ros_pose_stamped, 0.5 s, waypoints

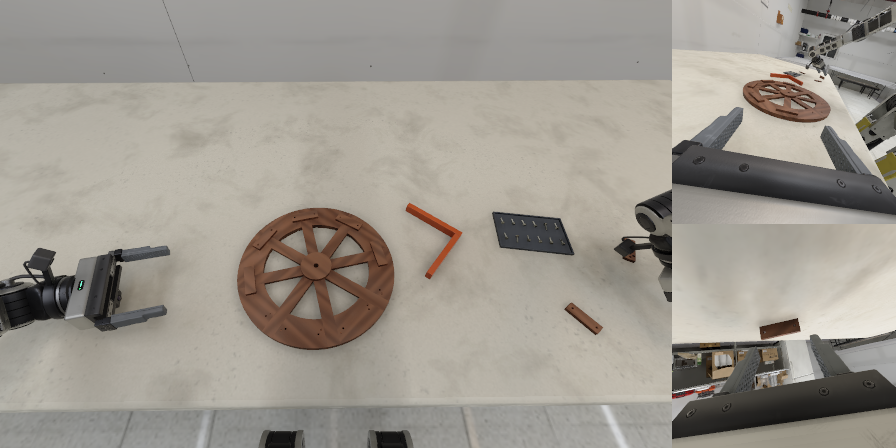R 293 -632 45, -59 -51 -62, 65 -76 0, 71. L 355 309 65, 27 -96 -11, -96 -27 0, 109. Base. Head 0 53. Camera 114 0 545, 60 0 -80, 0 -100 0
right_pose: {position: {x: 0.2932, y: -0.6322, z: 0.0450}, orientation: {x: 0.843, y: 0.314, z: -0.409, w: 0.153}}
right_gripper: {position: 0.0705}
left_pose: {position: {x: 0.3546, y: 0.3087, z: 0.0647}, orientation: {x: 0.594, y: -0.447, z: 0.533, w: 0.404}}
left_gripper: {position: 0.1089}
base: {forward: 0.0000, left: 0.0000, turn_left: 0.000}
head: {pan: 0.001, tilt: 0.925}

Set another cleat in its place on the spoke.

right_pose: {position: {x: 0.2902, y: -0.6317, z: 0.0276}, orientation: {x: 0.843, y: 0.314, z: -0.409, w: 0.153}}
base: {forward: -0.0001, left: 0.0000, turn_left: 0.000}
head: {pan: 0.000, tilt: 0.925}
